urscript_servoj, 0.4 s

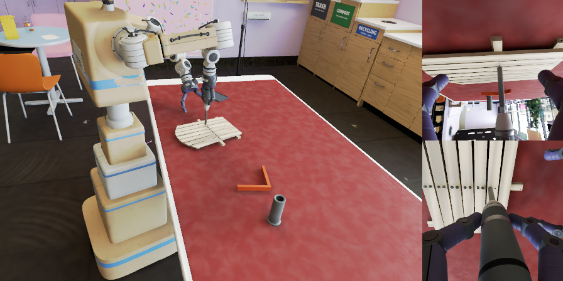R joints 101 14 -110 94 -67 6 80, 404 -125 156, 4 7 -100, 0 100 7, 25, tips 0 -18 144, 0 24 147. L joints 78 15 -118 80 -17 13 -25, 394 -26 74, -3 -71 -70, 100 -5 1, 109, tips 0 63 146, 0 -62 147. Torso joints 525. Base. Camera -248 -1185 758, 45 70 -56, 86 -51 6
servoj([1.7561, 0.2468, -1.9127, 1.6441, -1.1762, 0.1106, 1.3999]) # right
rq_move(204) # right
set_thumb([0.000, -0.018, 0.144]) # right
set_index([0.000, 0.024, 0.147]) # right
servoj([1.3676, 0.2607, -2.0527, 1.3916, -0.2903, 0.2336, -0.4355]) # left
rq_move(34) # left
set_thumb([0.000, 0.063, 0.146]) # left
set_index([0.000, -0.062, 0.147]) # left
set_torso([0.525])
set_base([0.000, 0.000, 0.0000])

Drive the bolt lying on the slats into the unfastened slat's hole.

servoj([1.7437, 0.2455, -1.9197, 1.6382, -1.1699, 0.1027, 1.3948]) # right
rq_move(234) # right
set_thumb([0.000, 0.006, 0.133]) # right
set_index([0.000, -0.015, 0.127]) # right
rq_move(35) # left
set_index([0.000, -0.063, 0.147]) # left
set_base([0.000, 0.000, -0.0003])
